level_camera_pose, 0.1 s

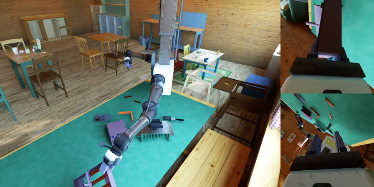R -133 758 1827, 6 65 -76, 50 64 59, 41. L -187 835 557, -51 66 -54, 41 75 52, 42. Base. Camera 1024, 0 53 85, 100 0 0
R467690707506565424550564559041 L453709389449566446541575552042 B500500500

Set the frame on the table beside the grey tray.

L453709389446565446541576551032
